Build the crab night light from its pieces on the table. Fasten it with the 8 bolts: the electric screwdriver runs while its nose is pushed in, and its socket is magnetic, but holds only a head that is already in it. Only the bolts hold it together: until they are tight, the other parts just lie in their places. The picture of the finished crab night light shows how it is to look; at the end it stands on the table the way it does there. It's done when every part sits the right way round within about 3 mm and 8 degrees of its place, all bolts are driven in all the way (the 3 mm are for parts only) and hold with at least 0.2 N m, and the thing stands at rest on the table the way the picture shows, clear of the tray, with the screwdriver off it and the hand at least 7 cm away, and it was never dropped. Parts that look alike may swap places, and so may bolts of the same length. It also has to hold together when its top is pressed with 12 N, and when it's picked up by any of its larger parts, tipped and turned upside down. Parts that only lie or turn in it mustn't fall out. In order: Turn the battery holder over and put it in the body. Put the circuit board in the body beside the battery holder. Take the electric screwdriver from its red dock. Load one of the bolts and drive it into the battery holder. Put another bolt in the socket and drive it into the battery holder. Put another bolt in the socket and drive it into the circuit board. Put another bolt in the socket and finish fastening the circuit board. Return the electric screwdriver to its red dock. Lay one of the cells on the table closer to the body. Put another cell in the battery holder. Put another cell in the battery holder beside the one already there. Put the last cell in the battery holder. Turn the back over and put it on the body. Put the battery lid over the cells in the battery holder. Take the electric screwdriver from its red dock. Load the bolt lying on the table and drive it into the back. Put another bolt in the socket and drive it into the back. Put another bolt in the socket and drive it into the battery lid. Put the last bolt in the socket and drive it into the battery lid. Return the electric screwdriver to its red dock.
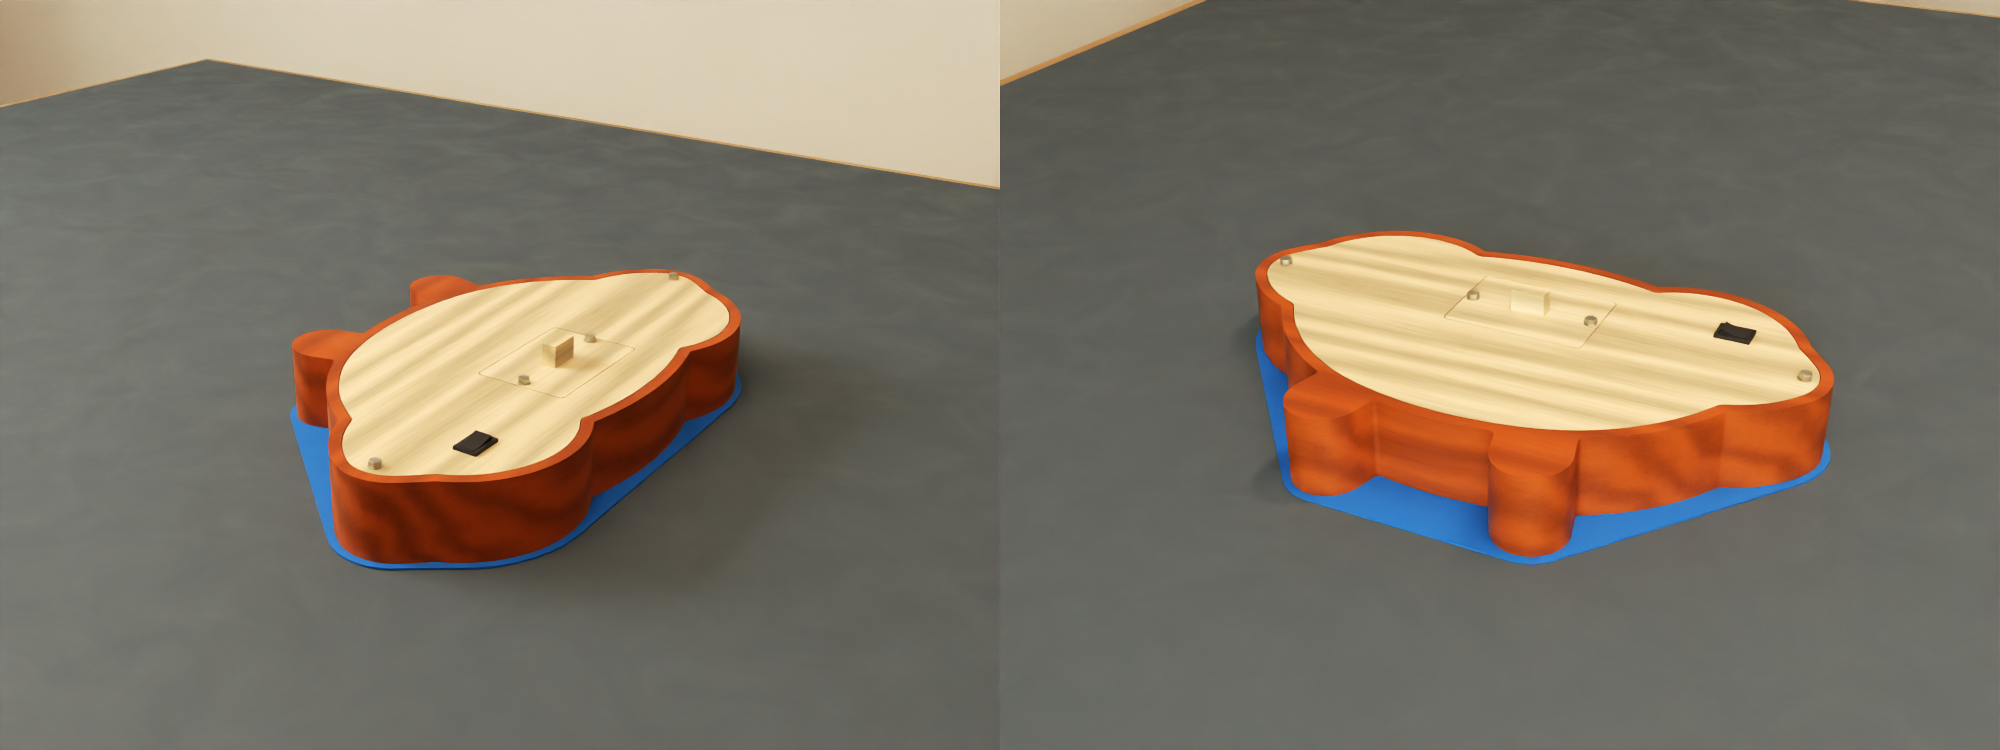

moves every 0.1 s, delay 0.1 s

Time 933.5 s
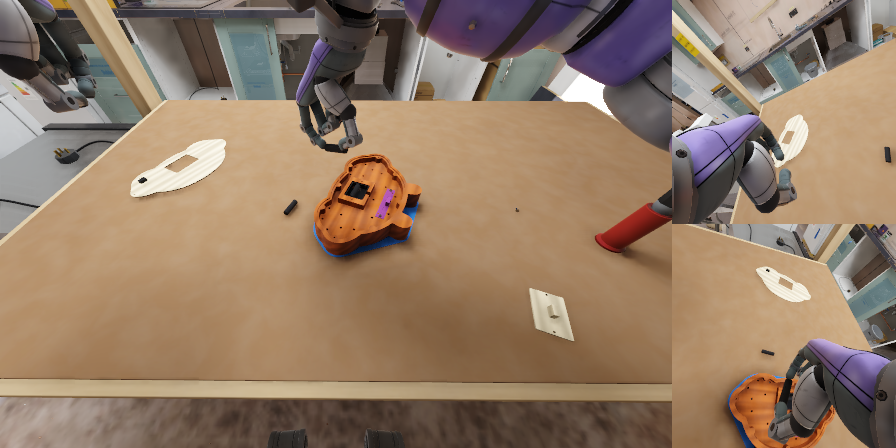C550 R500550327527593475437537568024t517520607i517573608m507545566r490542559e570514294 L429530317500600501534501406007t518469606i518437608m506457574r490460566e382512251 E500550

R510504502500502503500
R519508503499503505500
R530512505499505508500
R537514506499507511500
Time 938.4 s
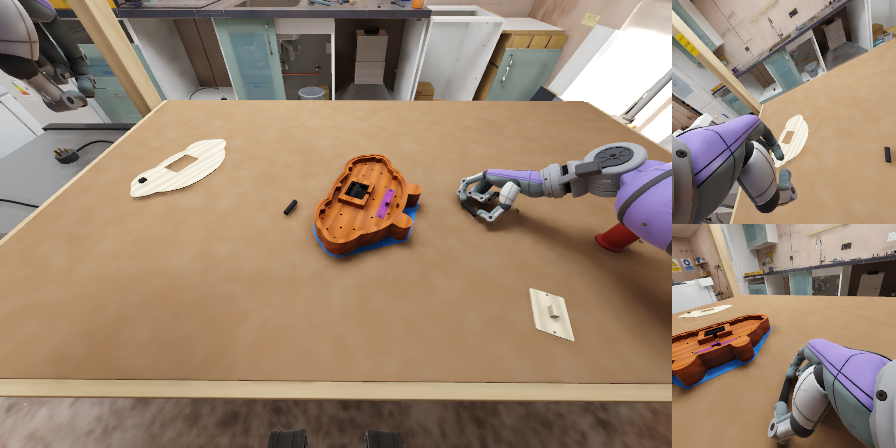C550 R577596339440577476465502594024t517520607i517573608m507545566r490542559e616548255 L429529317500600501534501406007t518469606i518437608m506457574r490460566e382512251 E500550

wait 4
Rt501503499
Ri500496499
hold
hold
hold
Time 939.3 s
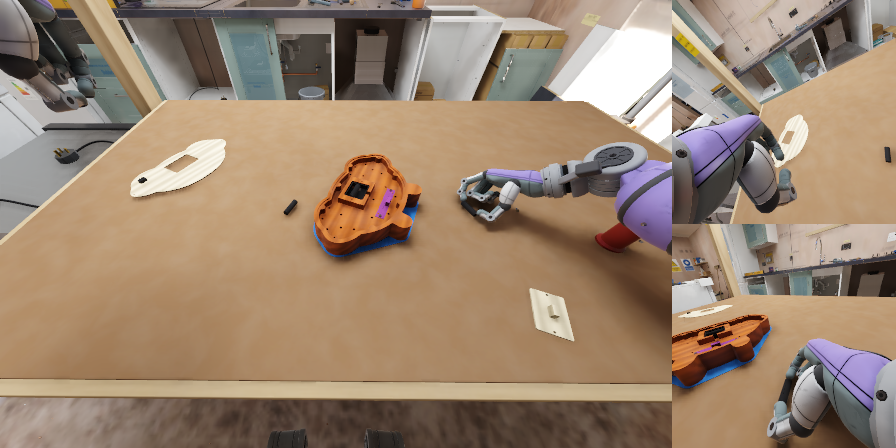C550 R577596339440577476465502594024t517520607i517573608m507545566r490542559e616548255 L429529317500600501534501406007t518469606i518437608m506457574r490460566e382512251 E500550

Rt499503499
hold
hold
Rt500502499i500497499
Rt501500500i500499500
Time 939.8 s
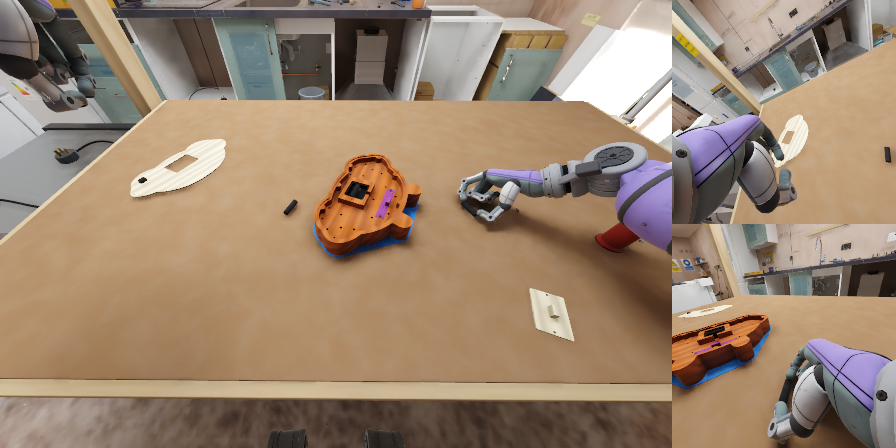C550 R577596339440577476465502594024t517520607i517573609m507545566r490542559e616548255 L429529317500600501534501406007t518469606i518437608m506457574r490460566e382512251 E500550

Rt500499500i500501500
Rt500498500i500502500
Rt500497500i500503500
Rt499496500i499505499m500499503r500499502
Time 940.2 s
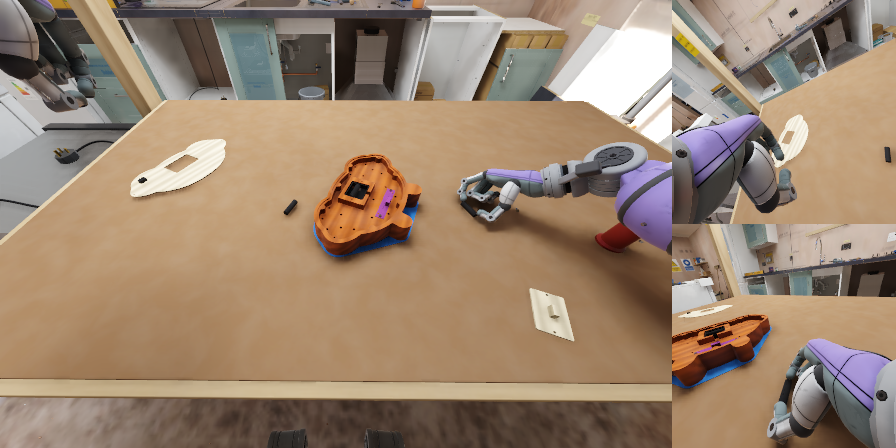C550 R577596339440577476465502594025t517519607i517574609m507545566r490542559e616548255 L429529317500600501534501406007t518469606i518437608m506457574r490460566e382512251 E500550

Rm500499505r500499505
Rm500500506r500499505
Rm500500505r500499505
hold
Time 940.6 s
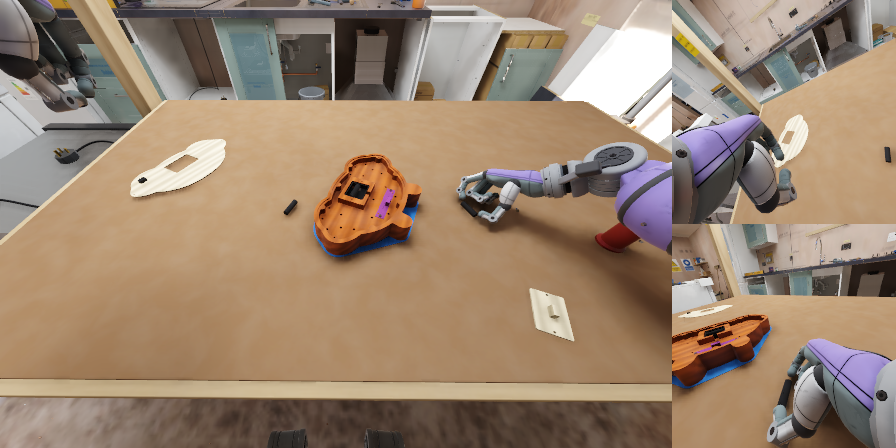C550 R577596339440577476465502594030t516516607i516578608m507544571r490541563e616548255 L429529317500600501534501406007t518469606i518437608m506457574r490460566e382512251 E500550

Ri500499500
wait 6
Rr500500501
hold
hold
hold
hold
R500499500
R500498500
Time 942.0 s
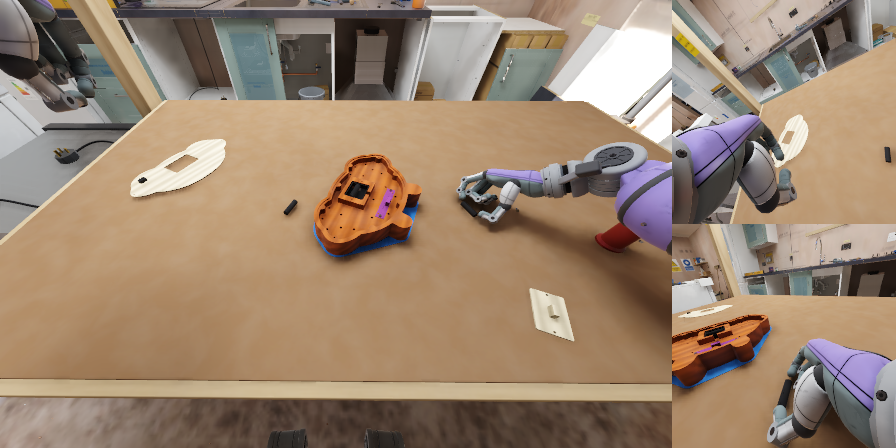C550 R577596339440577476465502594030t516516607i516578608m507544574r490540566e616548255 L429529317500600501534501406007t518469606i518437608m506457574r490460566e382512251 E500550

R500496500
R500494500
R500492500
R500491500
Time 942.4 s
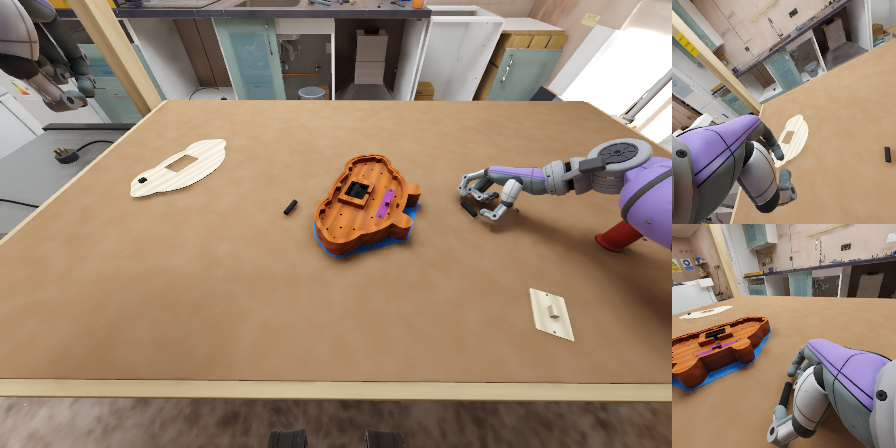C550 R577593339440577476465502594030t516516607i516578608m507544574r490540566e616547255 L429529317500600501534501406007t518469606i518437608m506457574r490460566e382512251 E500550

R500490500
R500490500
R500493500
R500497500
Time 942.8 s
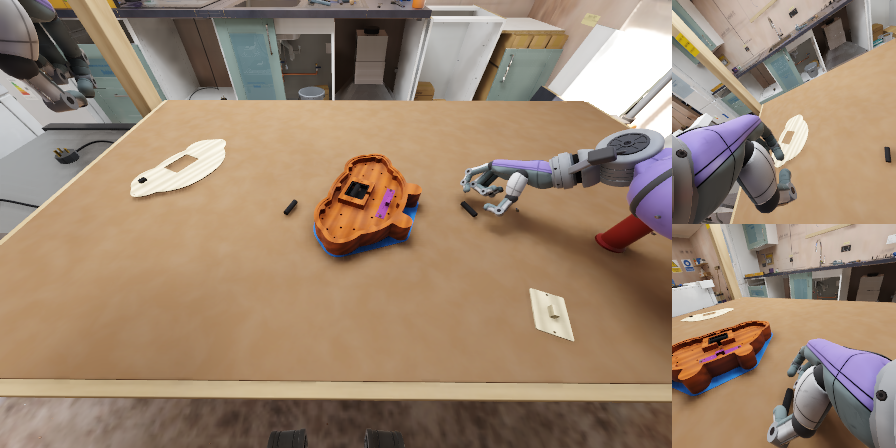C550 R577589339440577476465502594030t516516607i516578608m507544574r490540566e617546254 L429529317500600501534501406007t518469606i518437608m506457574r490460566e382512251 E500550

hold
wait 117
R500499500 L501500500t500502500i500498499
R500493500 L506501502501501498500t499508501i499492499
R500486500t500502500i500498500 L513502504501502495500t498512501i498487500
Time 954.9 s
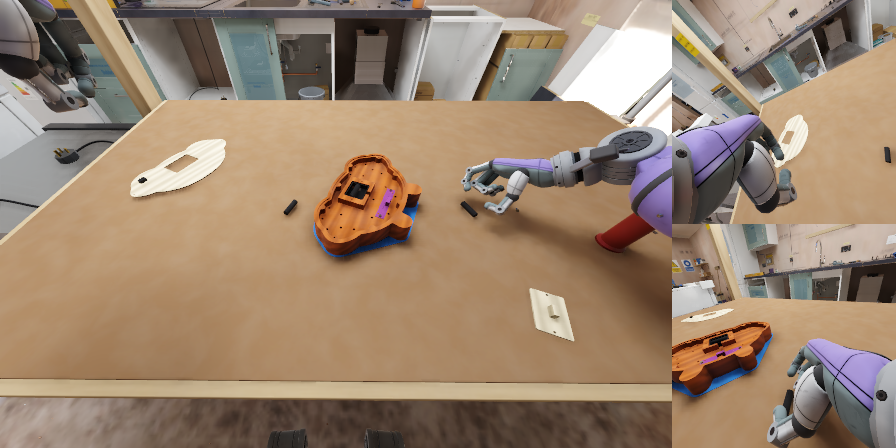C550 R577589339440577476465502594030t516516607i516578608m507544574r490540566e617545254 L430529317500600501534501406008t518470606i518436608m506457574r490460566e382511251 E500550

R500485500499503498500t501508500i501492500 L522505507502503492500t497513502i498486501
R500489500498508496500t501509500i501494500 L529507509503504489500t498509501
R500495499497512495500t500504499i501496499r500500499 L534507511504505487500
R501499499497514493500t500508497i501492497m500500497r500500497 L538507513504506485500t500502500i500499500
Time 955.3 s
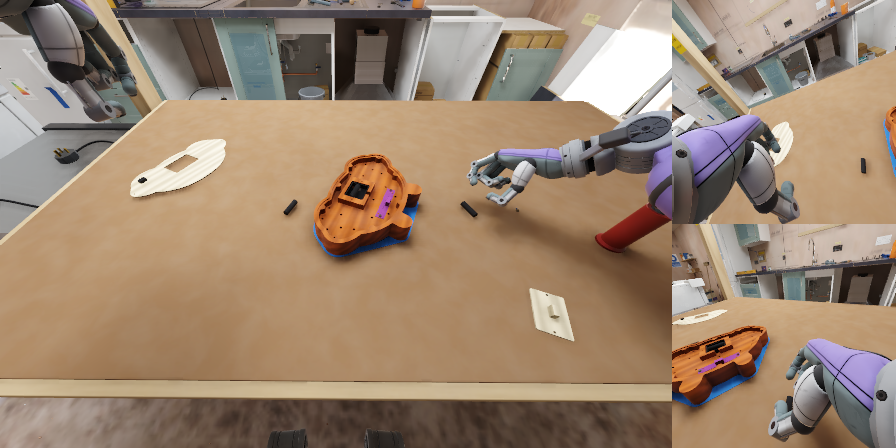C550 R577584339441578478470504595021t517522607i517572608m507544574r490540566e619542252 L439531320511599503530500405029t515483608i516422608m506457574r490460566e383512254 E500550

R500500499497515493500t501512495i502487494 L539509513504506485500e503504508
R499500499497515493500t501513496i502487495m500500497r500500497e506488490 L538511512505505485500
R500500499497515493500t502511497i502490497m500500497r500500497 L539511512505505485500
R500499499497516493500t501507499i501495500m500500497r500500497 L539511513505506484500
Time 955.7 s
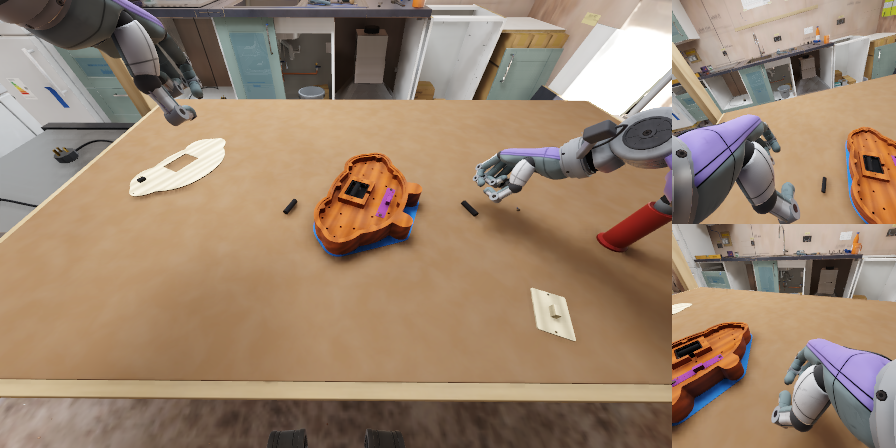C550 R577582340446583486492511599004t517533603i519560603m507544571r490540563e622536249 L457533326532594508522500402031t515485608i516421608m506457574r490460566e386512258 E500550

R499501499497516493500t499491504i498509505m500499504r500500504 L538511514505506484500
R500501499497516492500i498511506m499500506 L538511514504506485500
R500500500497515492500 L536510513504505486500
R500500500497515493500t500496501 L534509511504505487500
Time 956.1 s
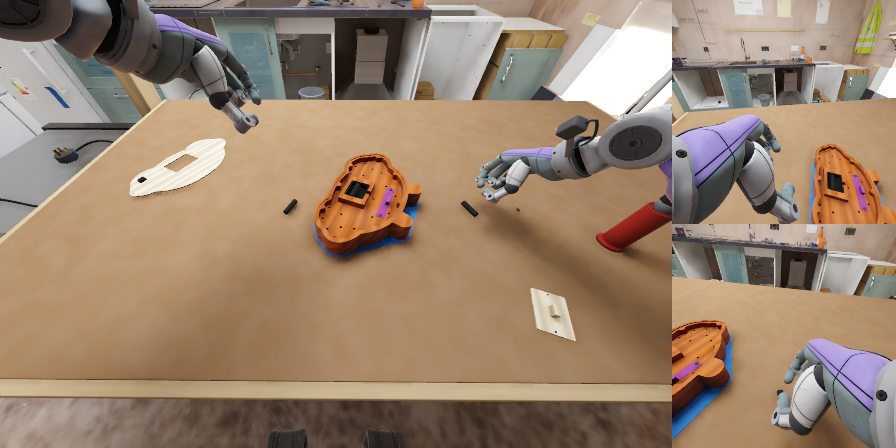C550 R578582339455589496520515597009t517530606i518565607m506543574r490540566e623534247 L476538332555583509513503401031t515485608i516421608m506457574r490460566e389517264 E500550

R499500499497515493500 L525506508503503491500e506506510
R499500499497516493500 L516504505502502494500
R499501500497516493500 L508502503502501496500
R499501500496516492500
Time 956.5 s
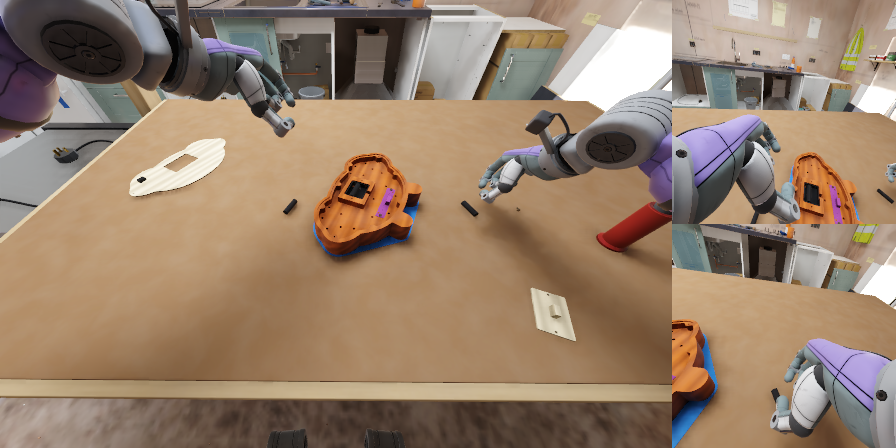C550 R578582339463593501540516590013t517528606i518567608m506544575r490540566e622534249 L486540335564576509509505401031t515485608i516421608m506457574r490460566e392520269 E500550

R499500500496515492500
R499500500497515492500 L500500500
R499501499497515493500
R499501499497515493500
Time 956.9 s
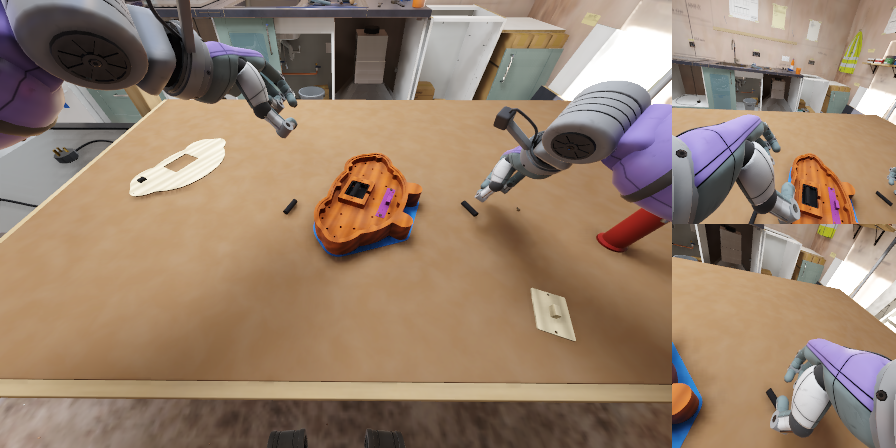C550 R578583339475597504564513575013t517528606i518567608m506544575r490540566e619534256 L487540335566575510509506401031t515485608i516421608m506457574r490460566e392521269 E500550

R499501500497515492500
R499501500497515492500e486499521
R499501500496516492500
R499500500496515493500
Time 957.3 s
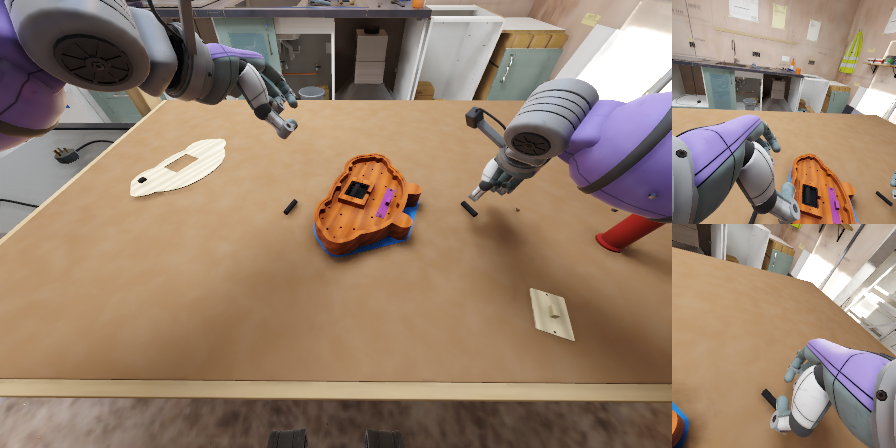C550 R578583339486599504579509560013t517528606i518567608m506544575r490540566e615536264 L487541336566575510509506401031t515485608i516421608m506457574r490460566e392521269 E500550

R499501500497515493500
R499501500497514493500
R498506500498510495500
R499510501499506497500
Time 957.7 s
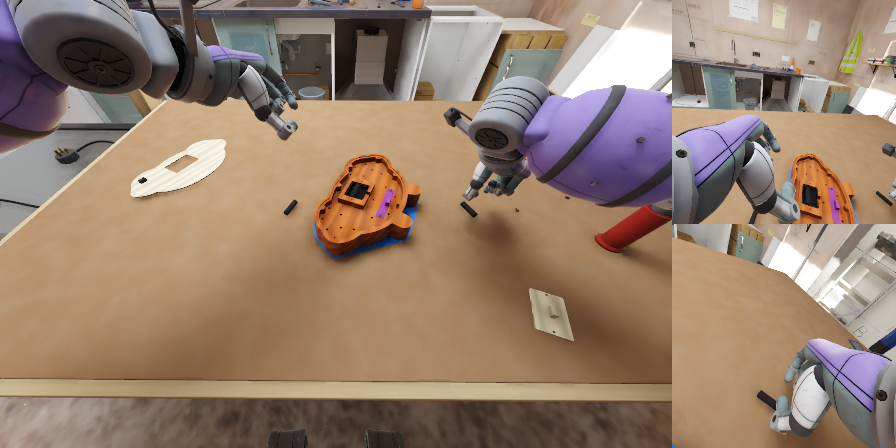C550 R578585338498600501592502538013t517528606i518567608m506544575r490540566e607538271 L486542335566575510508506401031t515485608i516421608m506457574r490460566e391522269 E500550

R500513501499503498500
R500514500
R500510500
hold
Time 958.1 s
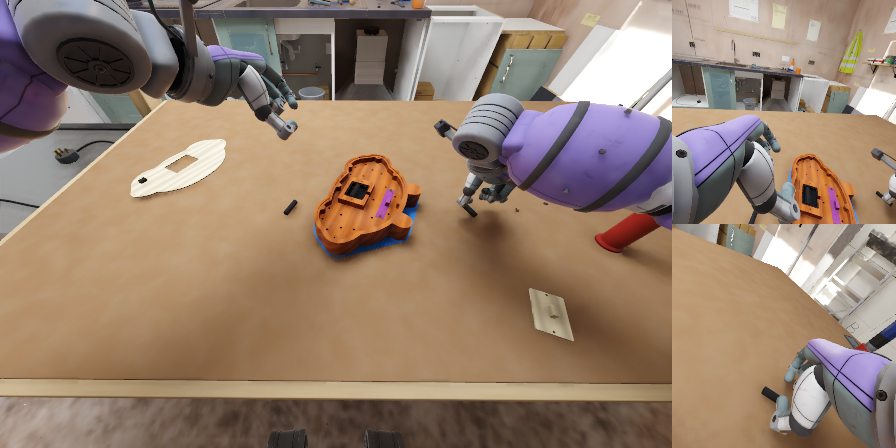C550 R578591338500600500594500535013t517528606i518567608m506544575r490540566e605540273 L486542335566575510508506401031t515485608i516421608m506457574r490460566e391522269 E500550

hold
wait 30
R500502500
R500507499
R500511499e500501500
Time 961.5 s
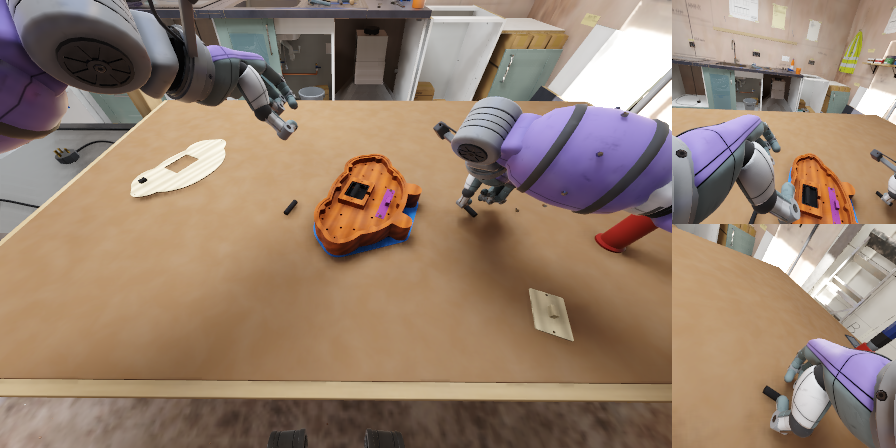C550 R578591338500600500594500535013t517528606i518567608m506544575r490540566e605541273 L486542335566575510508506401031t515485608i516421608m506457574r490460566e391522269 E500550

R500512499
R501510499
R501509500
R500507500
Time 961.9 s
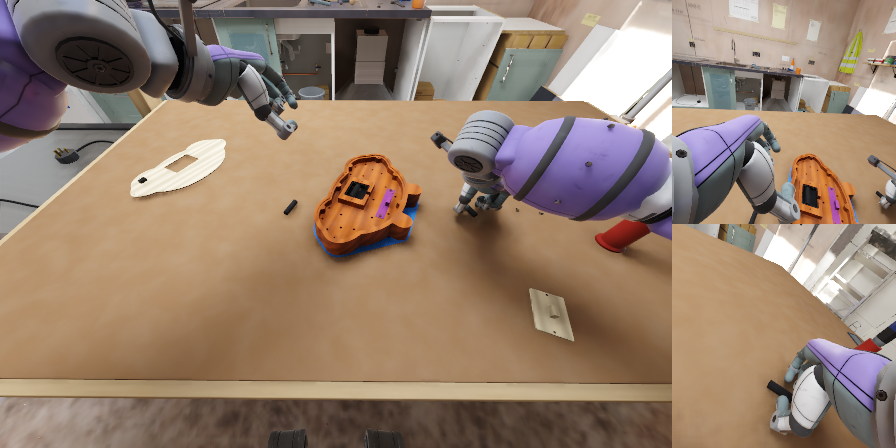C550 R578596338500600500594500535013t517528606i518567608m506544575r490540566e605542273 L486542335566575510508506401031t515485608i516421608m506457574r490460566e391522269 E500550

R499504500
hold
hold
Rt500504500i500495500
Rt500505500
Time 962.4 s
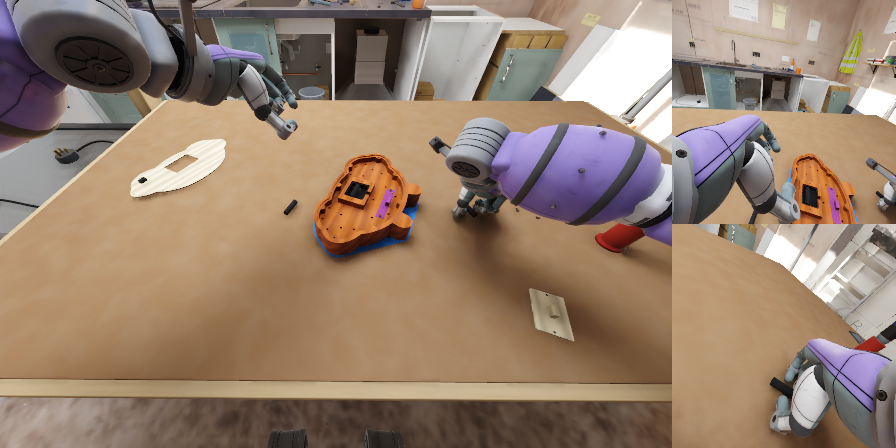C550 R578598338500600500594500535013t517528606i518567608m506544575r490540566e604543273 L486542335566575510508506401031t515485608i516421608m506457574r490460566e391522269 E500550

Ri500495500
Ri500494499
hold
Rt501501500i501495500
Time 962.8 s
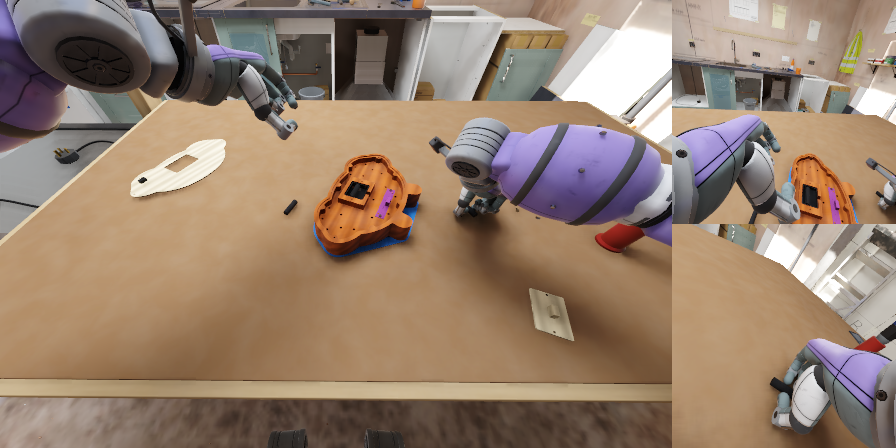C550 R578598338500600500594500535005t517532606i518561608m506544574r490540566e604543273 L486542335566575510508506401031t515485608i516421608m506457574r490460566e391522269 E500550

Rt500502500i500495500
Rt500503500i500495500
Rt500500499i500499499
Rt501502498i501497497m500500498r500500498
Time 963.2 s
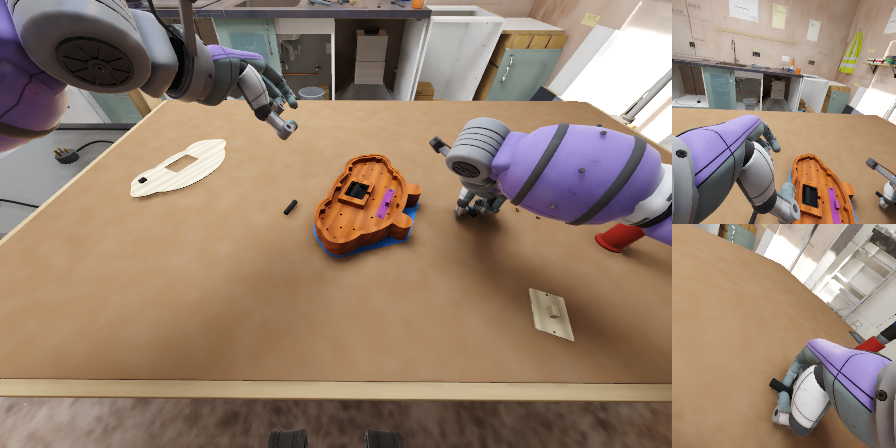C550 R578598338500600500594500535002t517534607i518557609m506543574r490540566e604543273 L486542335566575510508506401031t515485608i516421608m506457574r490460566e391522269 E500550

Rm500500497r500500497
Rt501504498i501496498
Rt500503499m500500497r500500497
Rm500500497r500500497
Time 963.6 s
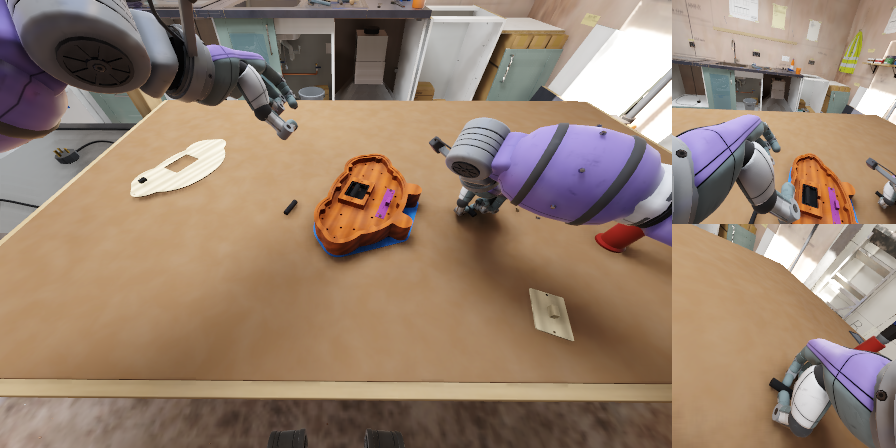C550 R578598338500600500594500535001t518534606i519556607m506544572r490540564e604543273 L486542335566575510508506401031t515485608i516421608m506457574r490460566e391522269 E500550

Rm500500497
Rm500500497r500500497
Rm500500497
Rm500500497r500501498
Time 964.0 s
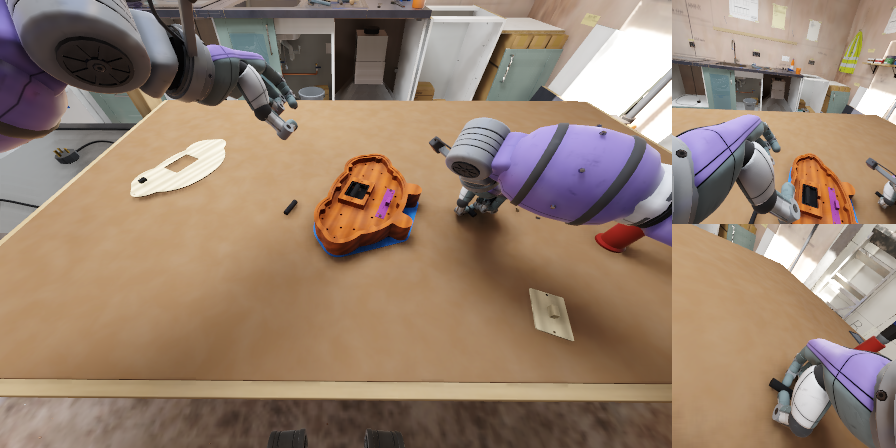C550 R578598338500600500594500535001t518534606i519556608m506544568r490540561e604543273 L486542335566575510508506401031t515485608i516421608m506457574r490460566e391522269 E500550

Rr500501498
Rm500501498
Rr500501499
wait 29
R500498500
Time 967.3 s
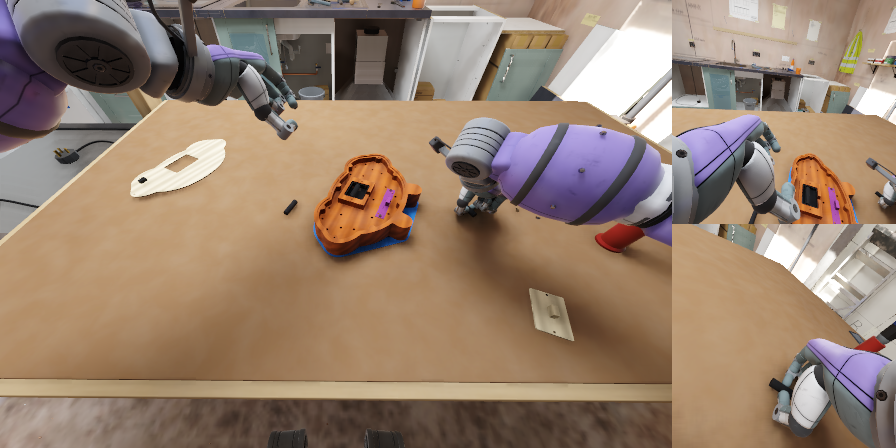C550 R578598338500600500594500535001t518534606i519556608m506545564r490542557e604543273 L486542335566575510508506401031t515485608i516421608m506457574r490460566e391522269 E500550

R500494500
R500488501
R499481501
R496476500500500502500
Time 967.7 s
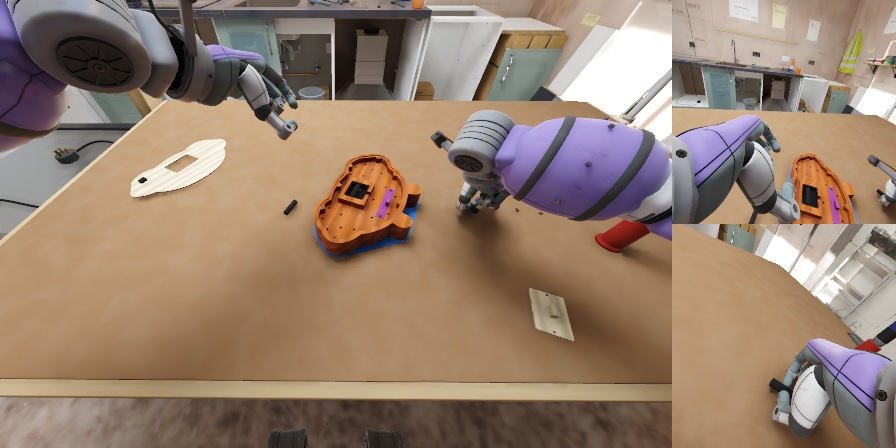C550 R578594338500600500594500535001t518534606i519556608m506545564r490542557e605542273 L486542335566575510508506401031t515485608i516421608m506457574r490460566e391522269 E500550

R490475500499501505500
R482476500498502509500e496489506
R473478500497503513500e494486508
R468480499496503516500e493483509
